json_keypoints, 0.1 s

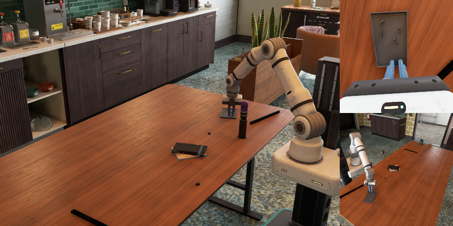R -146 -547 27, -12 -8 -99, -55 84 0, 11. Base. Camera 1685 611 930, -69 -62 -39, -67 74 0
{"arm": {"points": [-131.9, -537.6, 145.9, -137.3, -559.9, 27.1, -154.3, -533.8, 27.1]}, "base": [0.0, 0.0, 0.000]}

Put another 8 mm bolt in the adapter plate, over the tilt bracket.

{"arm": {"points": [-132.1, -537.5, 141.1, -137.4, -559.9, 22.3, -154.4, -533.9, 22.2]}}
